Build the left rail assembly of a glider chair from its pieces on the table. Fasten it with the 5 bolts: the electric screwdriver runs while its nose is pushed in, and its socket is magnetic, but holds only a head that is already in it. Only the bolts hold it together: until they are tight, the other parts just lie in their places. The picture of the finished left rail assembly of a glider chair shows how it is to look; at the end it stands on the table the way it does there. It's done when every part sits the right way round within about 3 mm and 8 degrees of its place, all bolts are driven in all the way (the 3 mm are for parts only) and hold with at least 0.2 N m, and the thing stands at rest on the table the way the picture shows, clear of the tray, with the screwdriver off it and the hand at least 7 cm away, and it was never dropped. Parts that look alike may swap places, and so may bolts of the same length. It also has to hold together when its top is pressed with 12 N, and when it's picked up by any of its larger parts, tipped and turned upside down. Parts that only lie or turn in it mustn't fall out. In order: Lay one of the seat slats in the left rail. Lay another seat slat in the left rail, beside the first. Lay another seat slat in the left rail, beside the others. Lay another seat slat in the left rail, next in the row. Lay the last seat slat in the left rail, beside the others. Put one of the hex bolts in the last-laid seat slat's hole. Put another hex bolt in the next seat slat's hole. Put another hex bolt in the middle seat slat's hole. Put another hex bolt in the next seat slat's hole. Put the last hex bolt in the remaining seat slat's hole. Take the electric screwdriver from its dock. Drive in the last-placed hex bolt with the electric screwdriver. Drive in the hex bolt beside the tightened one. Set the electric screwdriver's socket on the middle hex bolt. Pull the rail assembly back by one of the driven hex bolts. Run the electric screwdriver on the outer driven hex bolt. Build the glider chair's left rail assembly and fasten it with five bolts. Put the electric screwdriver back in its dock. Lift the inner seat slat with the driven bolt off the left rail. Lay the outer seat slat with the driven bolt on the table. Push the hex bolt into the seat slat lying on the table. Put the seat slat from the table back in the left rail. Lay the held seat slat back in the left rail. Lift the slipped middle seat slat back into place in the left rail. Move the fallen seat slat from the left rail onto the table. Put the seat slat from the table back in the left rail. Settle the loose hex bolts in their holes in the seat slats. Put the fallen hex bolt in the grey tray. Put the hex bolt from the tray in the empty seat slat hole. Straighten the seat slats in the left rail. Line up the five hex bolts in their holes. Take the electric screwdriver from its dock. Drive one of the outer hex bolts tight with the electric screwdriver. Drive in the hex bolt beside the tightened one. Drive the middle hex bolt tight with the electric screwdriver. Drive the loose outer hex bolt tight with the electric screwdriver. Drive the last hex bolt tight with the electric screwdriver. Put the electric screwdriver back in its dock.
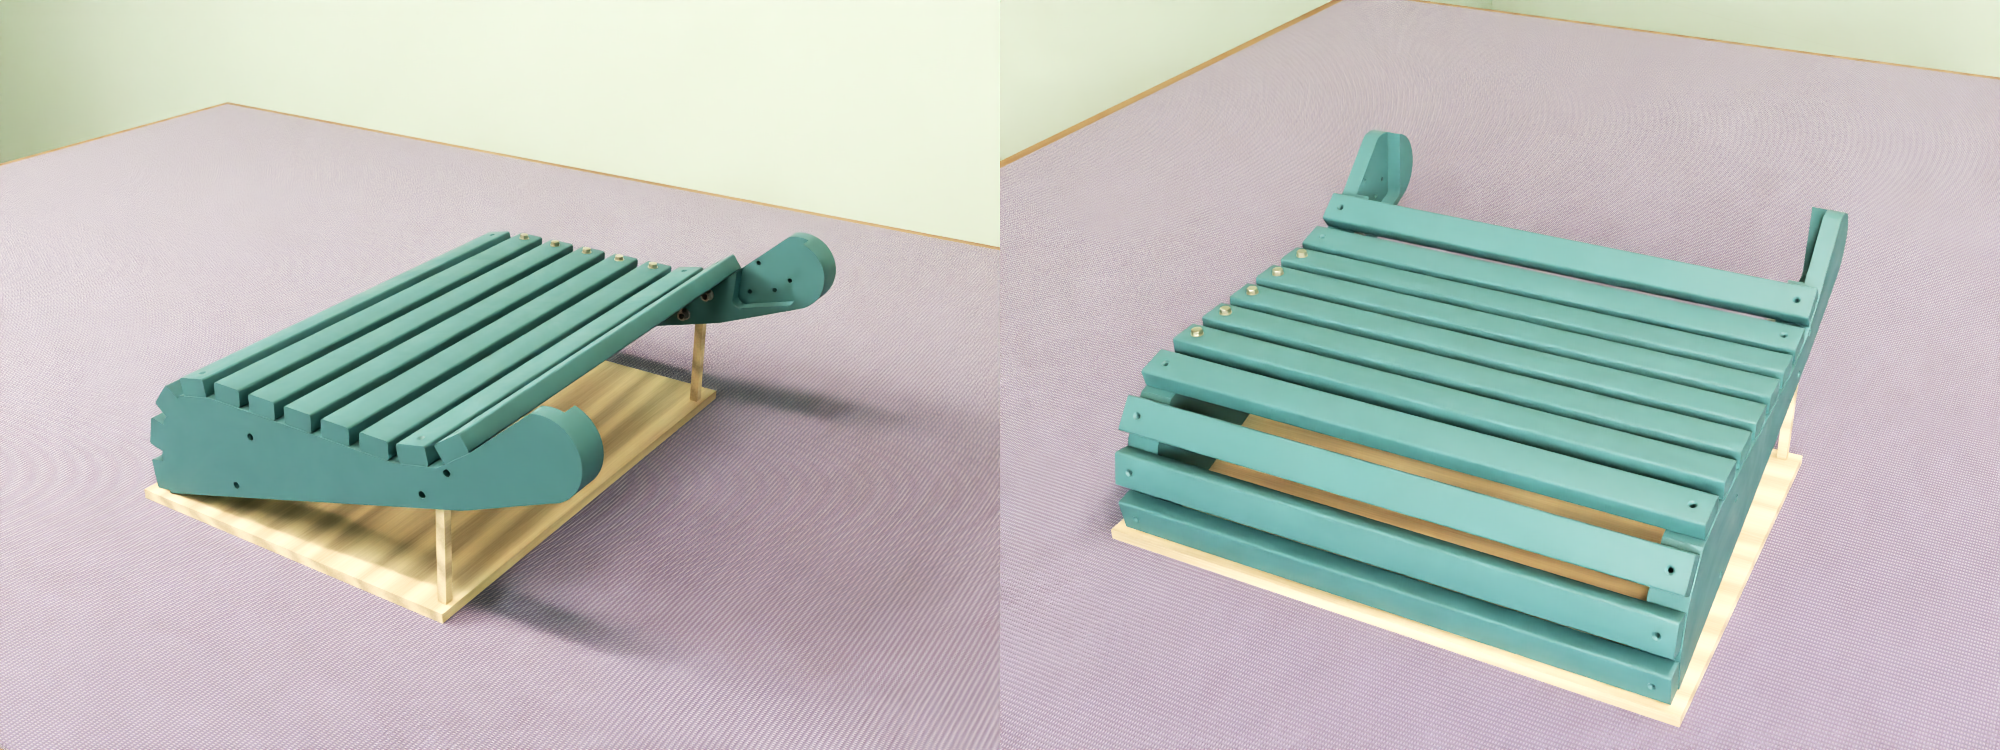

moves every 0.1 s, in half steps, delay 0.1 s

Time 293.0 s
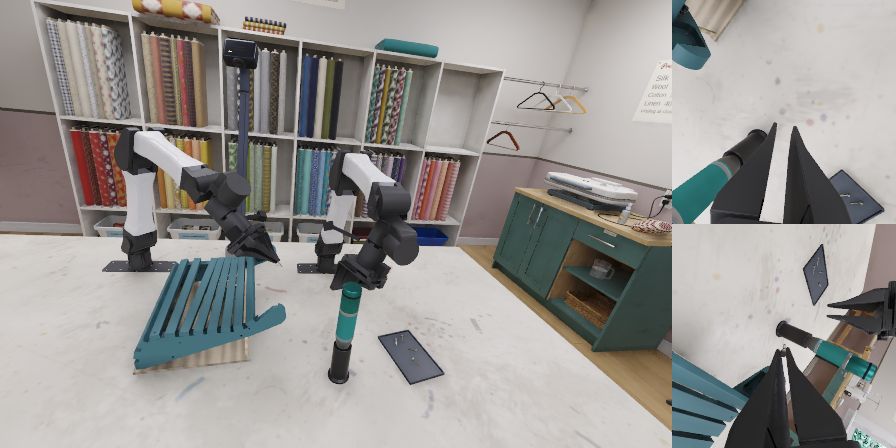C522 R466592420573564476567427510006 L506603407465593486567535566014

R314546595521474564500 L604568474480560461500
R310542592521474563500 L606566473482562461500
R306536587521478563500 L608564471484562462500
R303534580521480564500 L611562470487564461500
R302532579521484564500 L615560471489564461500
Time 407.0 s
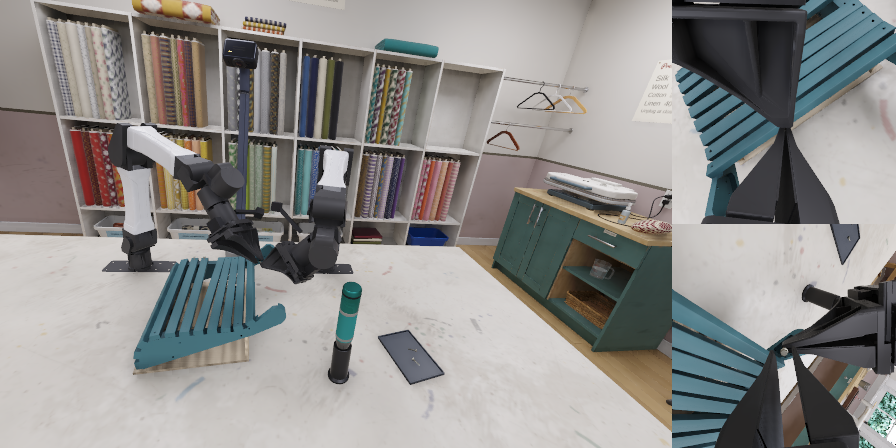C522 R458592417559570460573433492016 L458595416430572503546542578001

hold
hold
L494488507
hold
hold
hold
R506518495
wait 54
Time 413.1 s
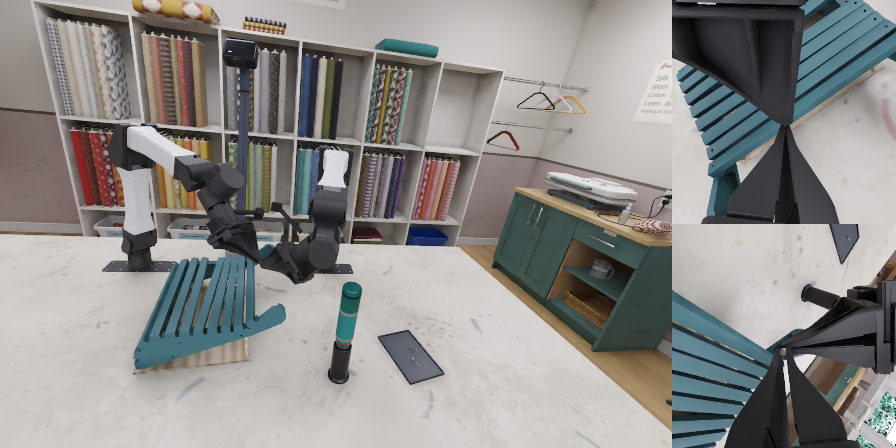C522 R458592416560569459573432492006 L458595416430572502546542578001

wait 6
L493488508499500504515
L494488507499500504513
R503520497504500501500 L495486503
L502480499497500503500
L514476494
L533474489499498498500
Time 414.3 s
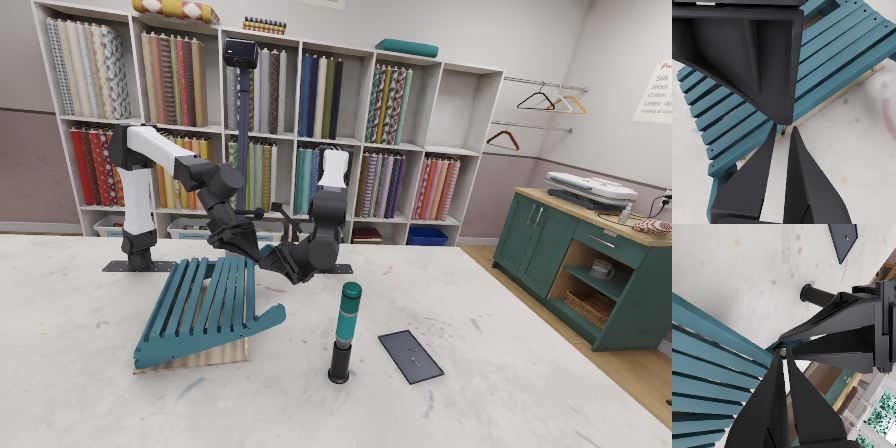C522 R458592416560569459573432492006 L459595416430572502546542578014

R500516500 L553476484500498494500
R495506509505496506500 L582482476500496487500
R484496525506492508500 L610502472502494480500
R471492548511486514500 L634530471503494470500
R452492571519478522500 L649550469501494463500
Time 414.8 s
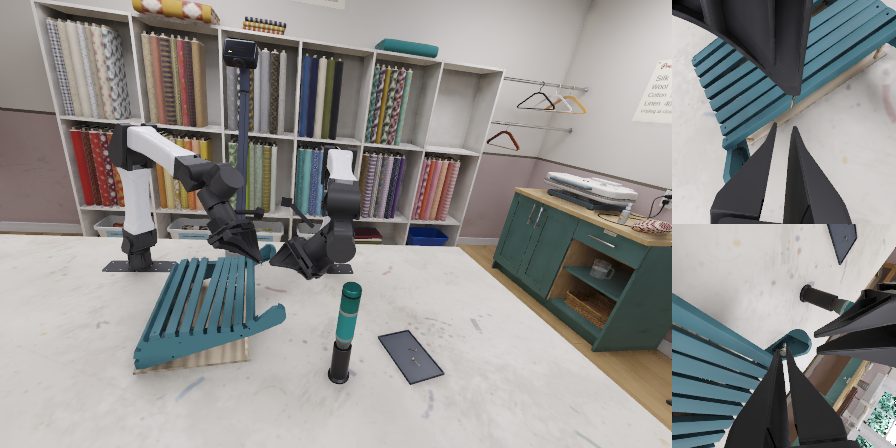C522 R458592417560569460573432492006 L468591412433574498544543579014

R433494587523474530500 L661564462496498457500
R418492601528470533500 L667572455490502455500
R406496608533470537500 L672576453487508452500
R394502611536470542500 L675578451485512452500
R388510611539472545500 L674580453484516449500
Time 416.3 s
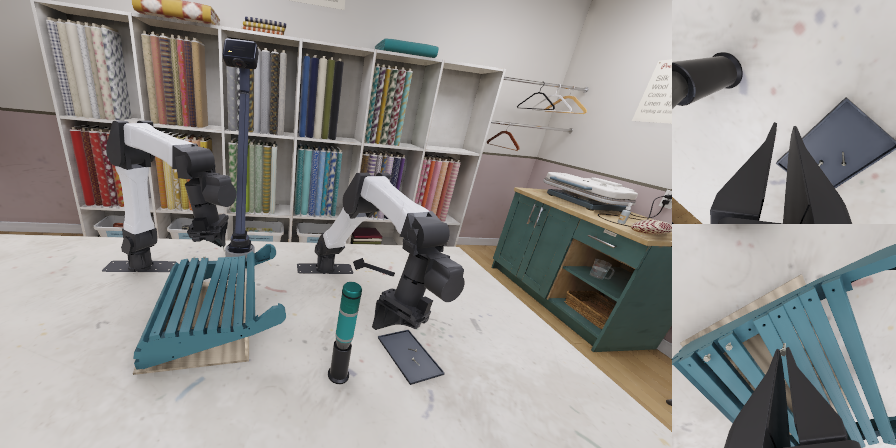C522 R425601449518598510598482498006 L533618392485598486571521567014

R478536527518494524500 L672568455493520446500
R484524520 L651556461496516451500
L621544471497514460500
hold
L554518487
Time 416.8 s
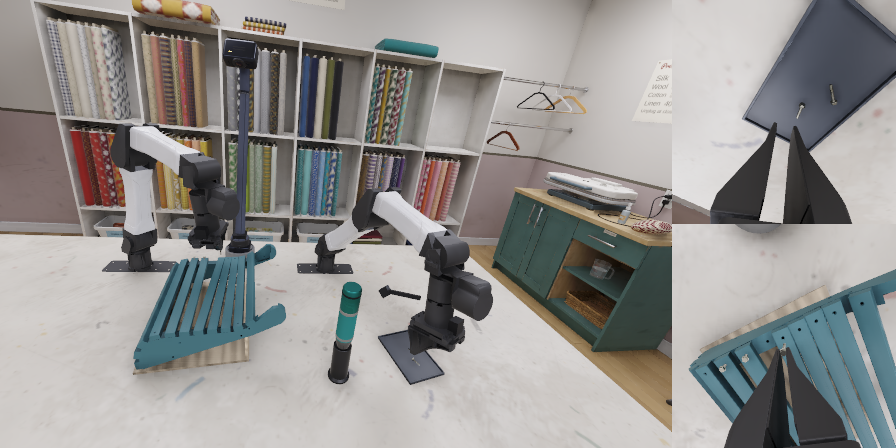C522 R422605451508598516600492498006 L556627387507598483579505561014

hold
hold
hold
hold
hold
hold
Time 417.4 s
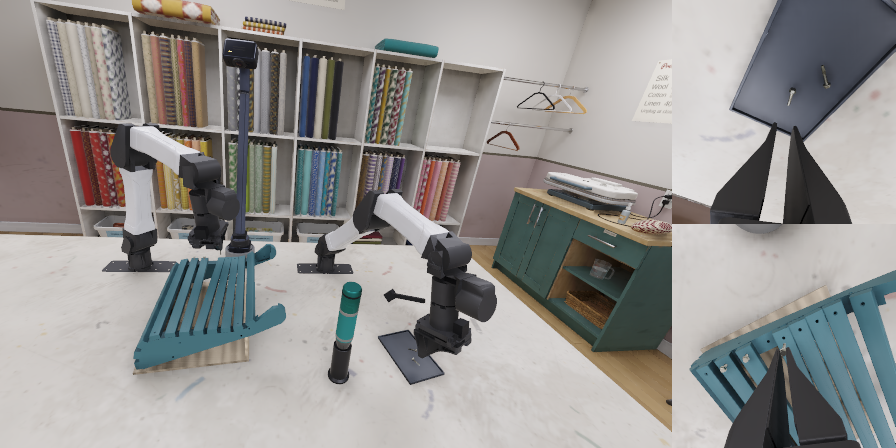C522 R422605451508598516600492498006 L560627386512598483581501559014

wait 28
R495510511507496504500
R500506506506496502500
R503506503504496499500
R503506503506494500500
R503506505
hold
R503504505
hold
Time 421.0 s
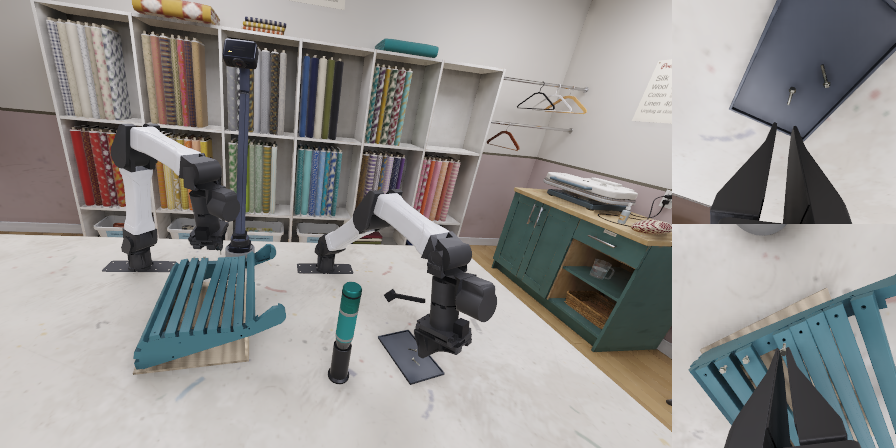C522 R422605451508598517600492500006 L560627386512598482581501559014

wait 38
R504508501503498503500
R502514499505500506500
R503520497504500507500
R503524497505500510500
R501524498505500510500
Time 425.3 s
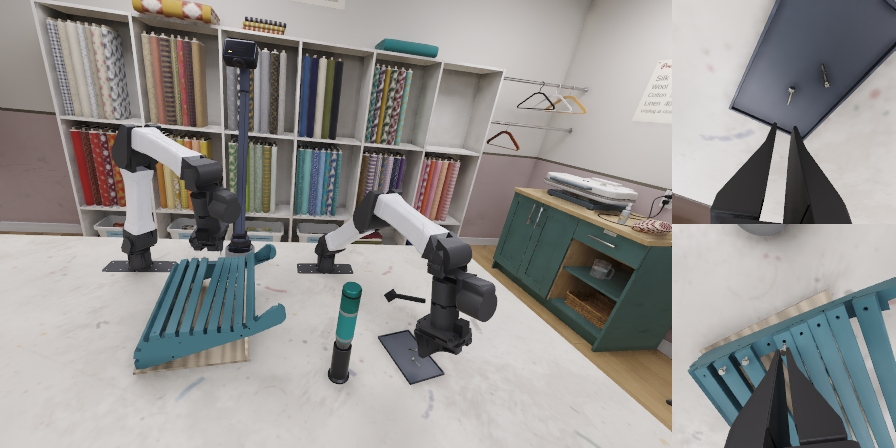C522 R422606451506598518600494500006 L560627386512598482581501559014

R501522498
R501520498504500507500
R501520498504500507500
hold
R501518498
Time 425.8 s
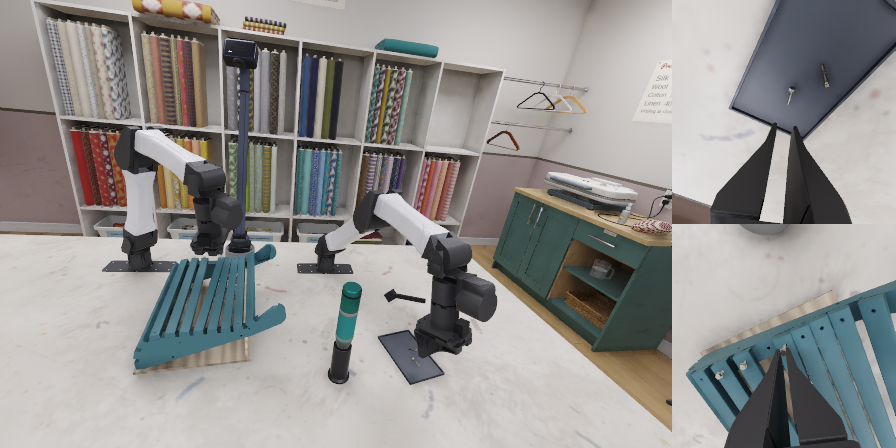C522 R422609451503598520600497500006 L560627386512598482581501559014

hold
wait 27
R494508498501496504500
R482506499499488504500
R471506498498480506500
R466506496496472505500
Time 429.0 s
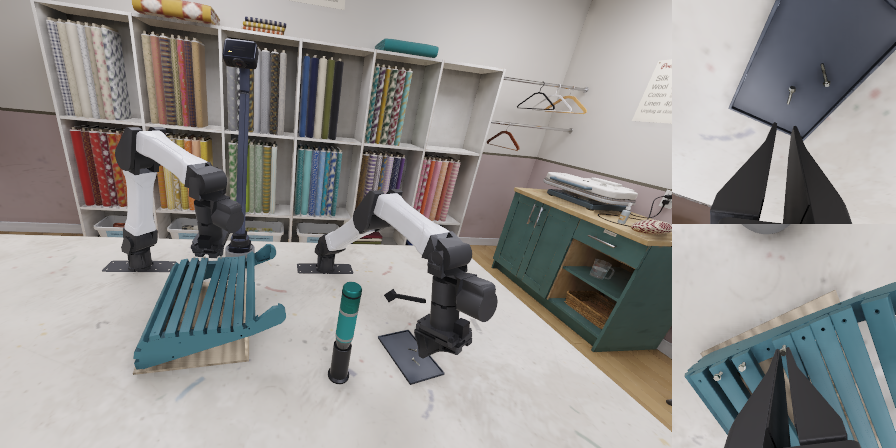C522 R422610451502598520600498501006 L560627386512598482581501559014

R460508494496468507500
R458508494496464507500
R460508494496466507500
hold
R472506496
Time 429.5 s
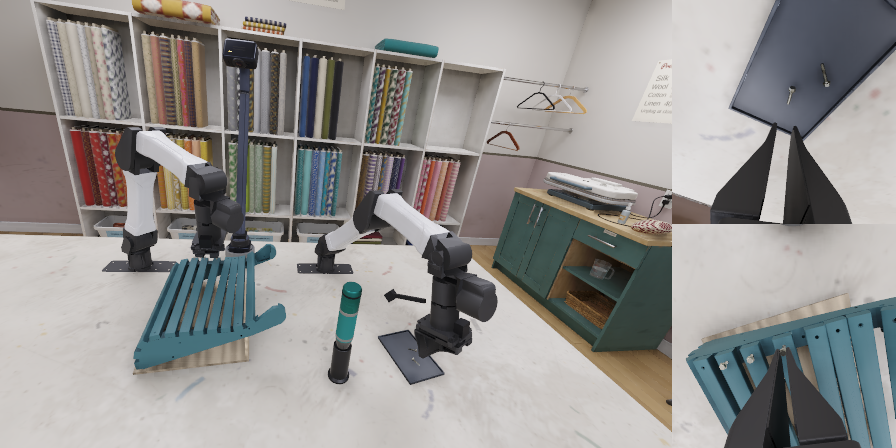C522 R419610450499598518599498515006 L560627386512598482581501559014

hold
hold
hold
hold
hold
hold
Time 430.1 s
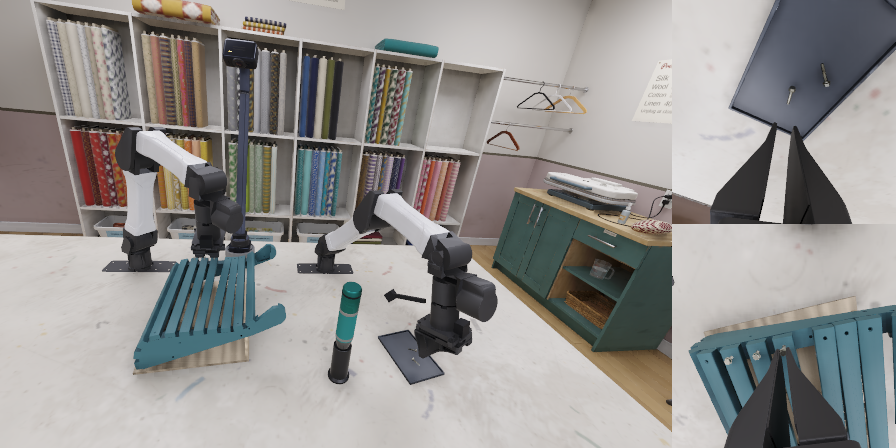C522 R418610450497598518598499520006 L560627386512598482581501559014

hold
hold
hold
hold
hold
hold
hold
hold
hold
hold
hold
hold
hold
hold
hold
hold
hold
hold
hold
hold
hold
hold
hold
hold
hold
R491502502501500504500
R501498504502502501500
R507494506505504497500
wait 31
R505496504502504499500
R504498501501504498500
R502498499500504500500
hold
hold
hold
hold
hold
hold
hold
hold
hold
hold
hold
hold
hold
hold
hold
L510512495
hold
hold
hold
hold
hold
hold
hold
hold
hold
hold
hold
hold
hold
hold
hold
hold
hold
R501504498501502502500
R501512498503502505500
R501518498504500507500
R500522500
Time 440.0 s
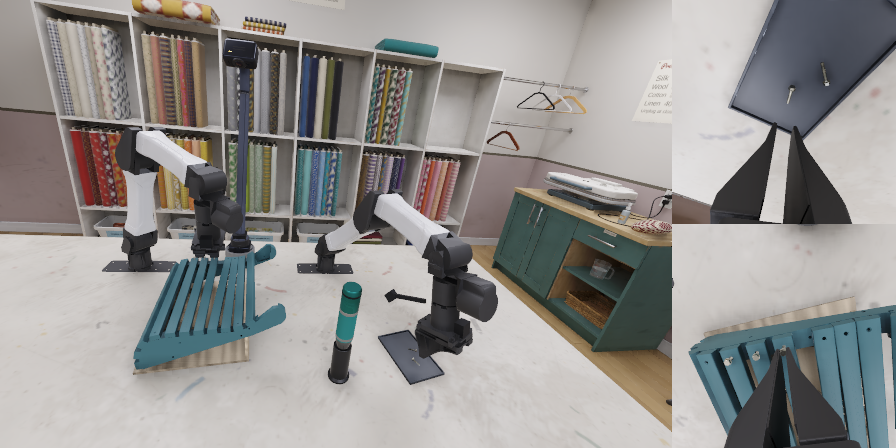C522 R418610450498598518598498520006 L560627386512598482581501559014

R500522500
hold
R501514498503500505500
hold
hold
R500512500
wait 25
R501510498501500502514
R499504498500500500506
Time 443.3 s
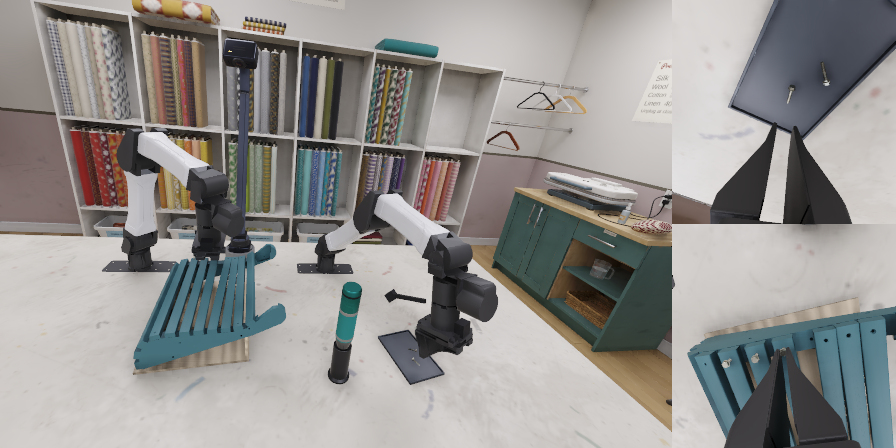C522 R418612450496598519598500520006 L560627386512598482581501559014

R499500498
hold
R498494499499500498500
R500482500496500493500
R498466499492500485500
R498446501488500478500
R496436501485500473500
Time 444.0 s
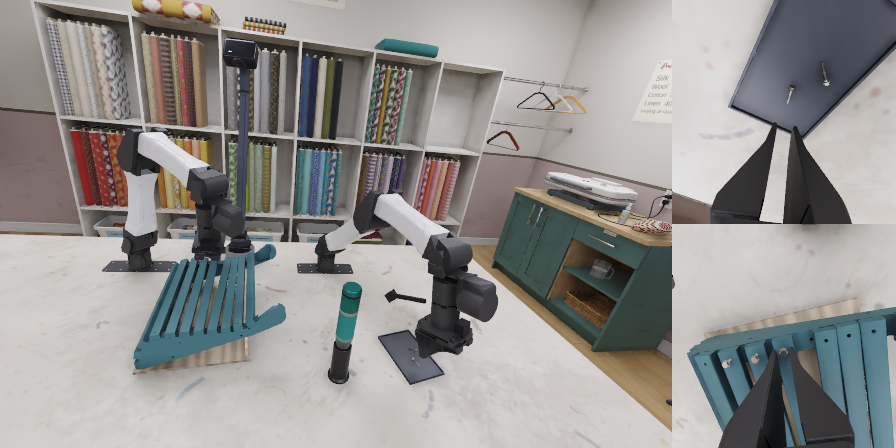C522 R418611450496598519598500520012 L560627386512598482581501559014

R496444501
R496462501
R496482501496500493500
hold
hold
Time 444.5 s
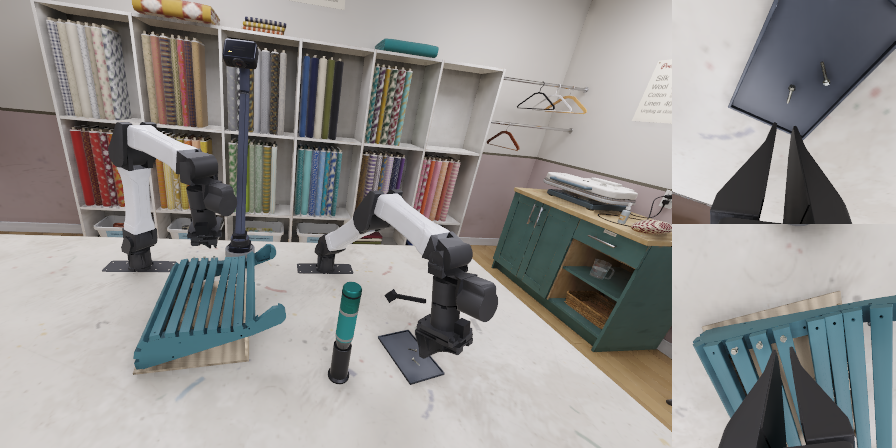C522 R418604450507599513597490520012 L560627386512598482581501559014

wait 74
L508516500504500499500
L505522506506500502500
L502534509510502503500
L498546514513502506500
L497554518517502507500
L495558517517502507500
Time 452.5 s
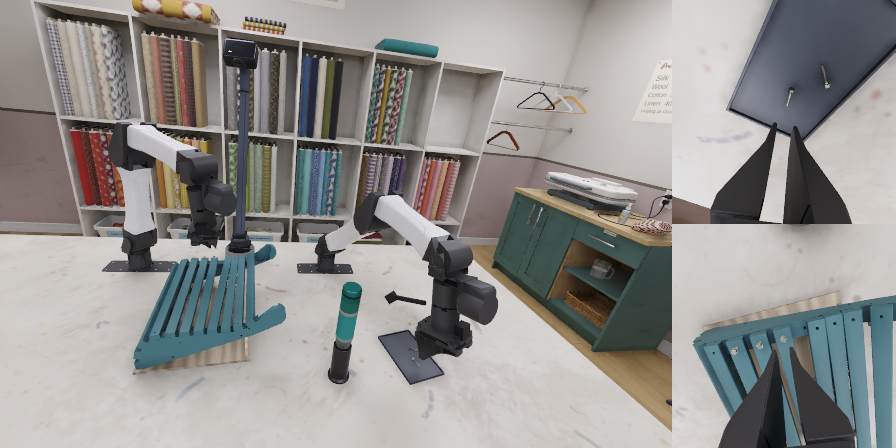C522 R418603450508599513598490520012 L560629386512598483581500559014

L495558517517502507500
L495552515515502506500
L498544514513502506500
L499536512
hold
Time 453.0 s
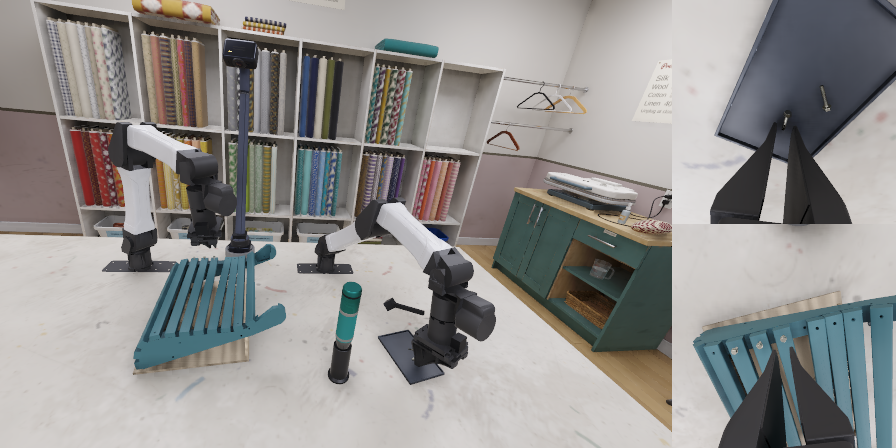C522 R418603450508599513598490520012 L559636387508599489581500559014

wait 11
L498524506
L497522503505500504486
hold
hold
hold
L499522504506500502500
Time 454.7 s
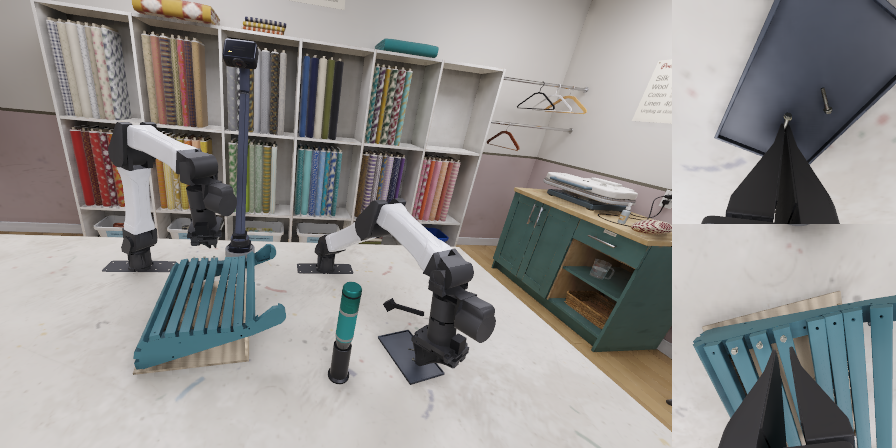C522 R418603450508599513598490520012 L559636387508599489581500559001

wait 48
R498496499499500498504
R514496496500502494500 L499512504
R537496488499506489500 L498498499504500501500
R572492475496514478500 L491464495499498502500
R609488461491522466500 L481420492493498502500
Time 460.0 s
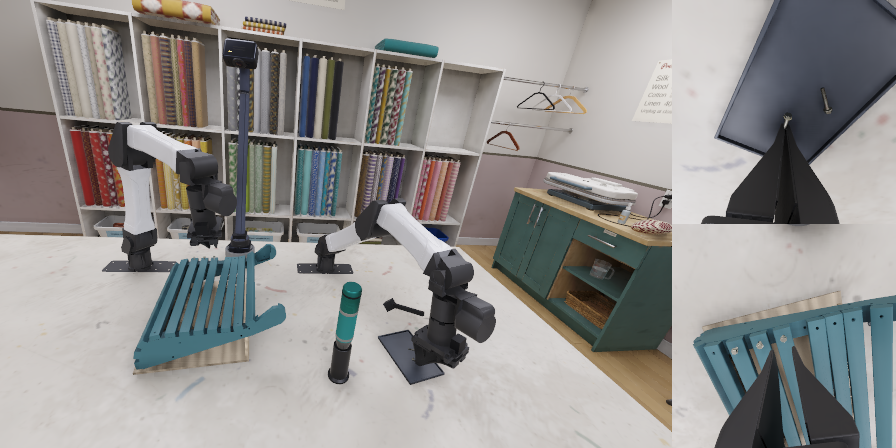C522 R418603450508599513598490520016 L559636387508599489581500559001

R646484443488530457500 L455404503491494510500
R669484429483536451500 L420408522493488523500
R681482418482540449500 L385412537496484536500
R687482409480544446500 L357416546493480546500
R690482408481546444500 L343428552495476553500
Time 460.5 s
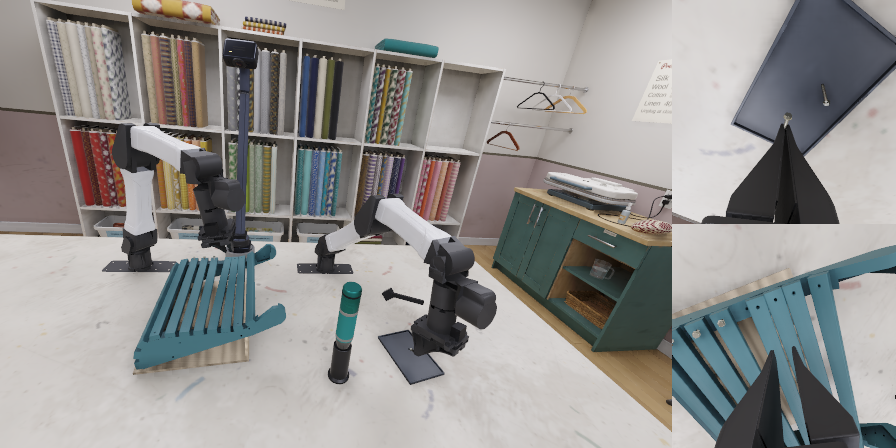C522 R434602443525597505596475509016 L554627388504599487579505561001

R690482408481546444500 L336438556498472556500
R689484410483546443500 L336444562500470558500
R689482412484546441500 L338440567501468559500
R688480416486546440500 L341438572501468559500
R686478421489546438500 L347436572502466557500
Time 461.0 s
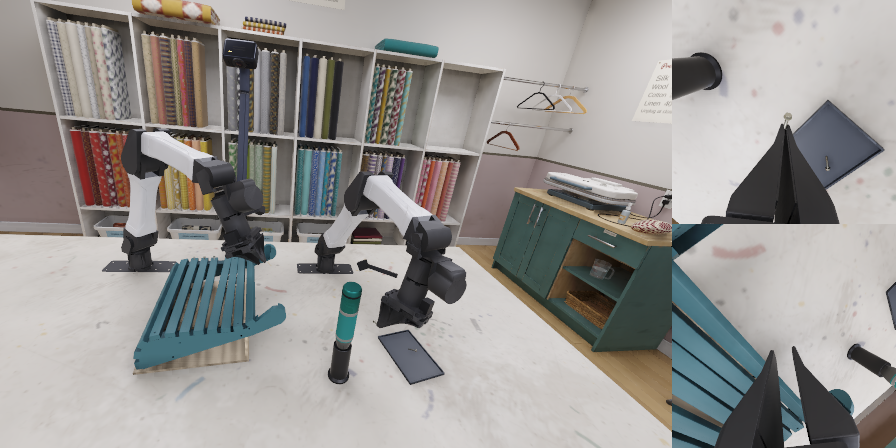C522 R460601431547588490587452492016 L531619399479597488568523570001

R683476431490544436500 L354440572503466555500
R679472444492542435500 L359446569505468554500
R661472458495538440500 L379454558505472547500
R634470469495530446500 L402460544505476541500
R601468476496524457500 L432468526
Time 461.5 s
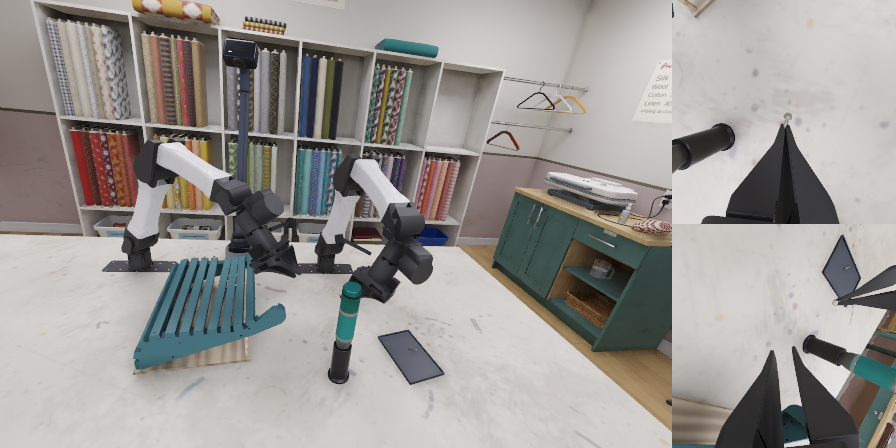C522 R484602422565572475569431478016 L508611413455588488547535581001

R570468481 L457476510498486520500
hold
hold
hold
L490490497
